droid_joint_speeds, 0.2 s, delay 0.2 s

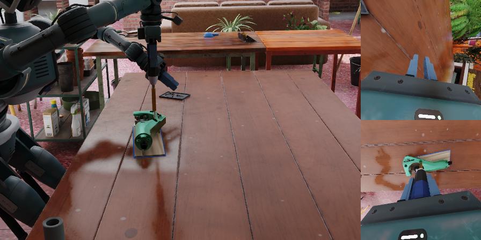R joints 116 17 -96 73 -66 98 -133, 498 -62 259, 0 0 -100, 17 -98 0, 31. L joints 95 65 -108 116 41 -35 -59, 552 224 99, 75 -30 -58, 32 -61 73, 16. Torso joints 268. Base. Camera 631 -1541 591, -3 94 -34, 100 2 -2

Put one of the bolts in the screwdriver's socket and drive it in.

[0.00, 0.00, 0.00, 0.00, 0.00, 0.00, 0.00, 1.00, 0.00, -0.06, 0.11, -0.16, 0.26, -0.34, 0.41, 0.86, 0.000, 0.000, 0.000, 0.00]
